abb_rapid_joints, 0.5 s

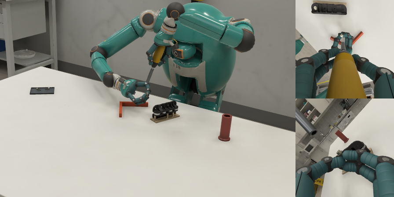R joints 46 54 -38 104 142 -29 43, 496 -39 83, 25 97 -6, 70 -23 -68, 0, tips 0 -7 129, 12 5 130, -12 3 129. L joints 113 45 -54 88 -76 93 42, 511 -8 253, -6 -34 -94, 88 -46 11, 22, tips 0 20 145, 12 -19 146, -12 -19 146. Torso joints 393. Base. Camera 2035 654 772, -84 -38 -38, -43 90 5
T_ROB_R: MoveAbsJ [46.3,54.4,-37.5,104.3,141.9,-28.7,43.2], vmax, fine, tool0;
T_ROB_R: g_MoveTo 0.0;
T_ROB_R: Set_thumb [0.0,-7.4,129.1];
T_ROB_R: Set_index [11.5,4.8,130.4];
T_ROB_R: Set_middle [-11.5,3.2,129.5];
T_ROB_L: MoveAbsJ [112.6,45.1,-54.5,87.5,-76.5,92.9,42.1], vmax, fine, tool0;
T_ROB_L: g_MoveTo 22.0;
T_ROB_L: Set_thumb [0.0,20.2,145.4];
T_ROB_L: Set_index [11.5,-18.6,146.3];
T_ROB_L: Set_middle [-11.5,-19.3,146.3];
Set_torso [393.2];
Set_base [0.0,0.0,0.0];

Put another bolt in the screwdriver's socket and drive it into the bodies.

T_ROB_R: g_MoveTo 0.5;
T_ROB_R: Set_thumb [0.0,-5.6,127.9];
T_ROB_R: Set_index [11.5,1.8,128.5];
T_ROB_R: Set_middle [-11.5,3.1,129.0];
T_ROB_L: MoveAbsJ [117.1,39.7,-60.6,89.5,-82.9,95.5,47.4], vmax, fine, tool0;
T_ROB_L: g_MoveTo 7.1;
T_ROB_L: Set_thumb [0.0,1.6,137.8];
T_ROB_L: Set_index [11.5,-6.4,142.1];
T_ROB_L: Set_middle [-11.5,-4.4,140.4];
